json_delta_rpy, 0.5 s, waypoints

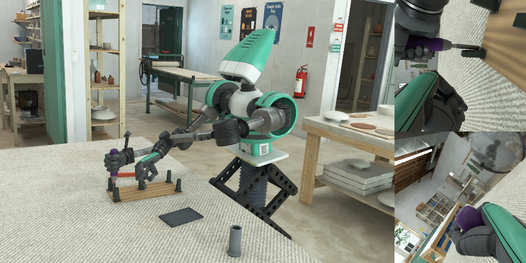R 670 27 194, -1 99 12, 100 0 9, 0, tips 35 63 103, 20 35 71, 5 36 68, -9 33 63, -22 32 60. L 571 58 92, 17 63 -76, -97 26 -1, 0, tips 21 -44 81, 17 -48 124, 6 -43 74, -10 -40 66, -22 -39 60. Base. Camera 1080 1352 686, -48 -84 -25, -87 48 5

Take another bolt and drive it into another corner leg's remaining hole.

{"right": {"position": {"x": 1.0, "y": 1.1, "z": 0.5}, "rotation": {"roll": -0.2, "pitch": 0.1, "yaw": 0.0}, "thumb": {"thumb_x": -1.2, "thumb_y": 2.2, "thumb_z": -1.1}, "index": {"index_x": 1.6, "index_y": 10.0, "index_z": -16.1}, "middle": {"middle_x": 1.6, "middle_y": 9.0, "middle_z": -11.1}, "ring": {"ring_x": -1.5, "ring_y": 11.1, "ring_z": -7.9}, "little": {"little_x": -0.6, "little_y": 10.1, "little_z": -11.0}}, "left": {"position": {"x": -0.3, "y": 0.1, "z": 0.3}, "thumb": {"thumb_x": 0.0, "thumb_y": -0.1, "thumb_z": 0.1}, "index": {"index_x": 0.0, "index_y": -0.5, "index_z": 0.5}, "middle": {"middle_x": 0.0, "middle_y": 0.0, "middle_z": 0.1}, "ring": {"ring_x": 0.0, "ring_y": 0.0, "ring_z": 0.1}}, "base": {"forward": 0.0, "left": -0.2, "turn_left": 0.0}}
